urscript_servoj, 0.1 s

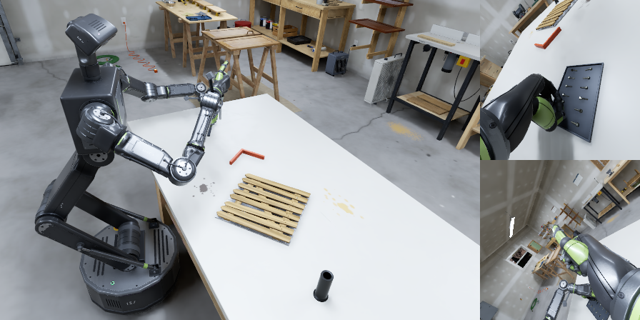R joints 58 21 -47 102 76 -27 76, 492 107 433, -25 96 7, 97 25 9, 0, tips 69 93 79, 22 41 73, 5 35 66, -11 33 64, -28 42 72. L joints 36 44 -20 54 89 -80 -81, 506 390 -1, 0 -10 -99, -42 90 -9, 0, tips 17 -40 105, 19 -52 108, 7 -44 67, -10 -41 59, -21 -40 54. Torso joints 397. Base. Camera 274 -1210 942, 21 78 -59, 97 -23 4
servoj([1.0059, 0.3644, -0.8117, 1.7854, 1.3289, -0.4654, 1.3343]) # right
rq_move(255) # right
set_thumb([0.069, 0.093, 0.079]) # right
set_index([0.022, 0.041, 0.073]) # right
set_middle([0.005, 0.035, 0.066]) # right
set_ring([-0.011, 0.033, 0.064]) # right
set_little([-0.028, 0.042, 0.072]) # right
servoj([0.6211, 0.7661, -0.3525, 0.9423, 1.5532, -1.4030, -1.4160]) # left
rq_move(255) # left
set_thumb([0.017, -0.040, 0.105]) # left
set_index([0.019, -0.052, 0.108]) # left
set_middle([0.007, -0.044, 0.067]) # left
set_ring([-0.010, -0.041, 0.059]) # left
set_little([-0.021, -0.040, 0.054]) # left
set_torso([0.397])
set_base([0.000, 0.000, 0.0000])

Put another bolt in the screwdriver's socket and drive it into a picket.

servoj([1.0088, 0.3665, -0.8117, 1.7879, 1.3266, -0.4695, 1.3371]) # right
rq_move(254) # right
set_thumb([0.065, 0.095, 0.079]) # right
set_index([0.022, 0.042, 0.068]) # right
set_middle([0.005, 0.038, 0.061]) # right
set_ring([-0.012, 0.035, 0.061]) # right
set_little([-0.028, 0.041, 0.071]) # right
servoj([0.6170, 0.7785, -0.3471, 0.9738, 1.5556, -1.4118, -1.3917]) # left
set_thumb([0.018, -0.041, 0.105]) # left
set_index([0.019, -0.051, 0.107]) # left
set_middle([0.007, -0.044, 0.066]) # left
set_base([0.000, 0.000, -0.0002])
